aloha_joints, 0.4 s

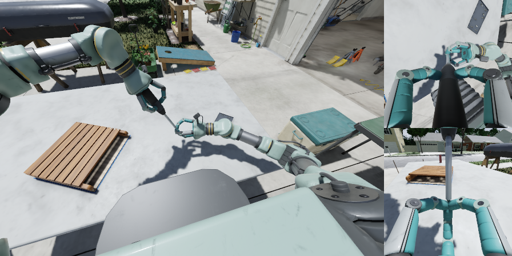R joints 31 43 -51 104 -70 30 -137, 496 -43 868, 34 93 -14, 79 -36 -50, 0, tips 0 -8 133, 6 4 133, -6 3 132. L joints 102 23 -96 84 -85 88 -47, 519 11 1013, -14 -41 -90, 22 -90 37, 28, tips 0 22 133, 16 -12 133, -21 -11 132. Torso joints 326. Base. Head -15 50. Camera 101 -20 1355, 61 -16 -77, -26 -97 0
[1.786, 0.405, -1.672, 1.459, -1.485, 1.535, -0.828, 0.19, 0.000, 0.022, 0.133, 0.016, -0.012, 0.133, -0.021, -0.011, 0.132, 0.538, 0.745, -0.893, 1.817, -1.214, 0.516, -2.395, 0.00, 0.000, -0.008, 0.133, 0.006, 0.004, 0.133, -0.006, 0.003, 0.132, 0.326, 0.000, 0.000, 0.000, -0.262, 0.881]

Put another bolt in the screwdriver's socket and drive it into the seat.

[1.888, 0.274, -1.740, 1.474, -1.571, 1.588, -0.707, 0.09, 0.000, 0.006, 0.121, -0.001, 0.000, 0.119, -0.004, 0.001, 0.120, 0.538, 0.745, -0.894, 1.817, -1.214, 0.516, -2.394, 0.00, 0.000, -0.004, 0.130, 0.002, 0.000, 0.129, -0.002, 0.002, 0.129, 0.326, 0.000, 0.000, 0.000, -0.260, 0.881]
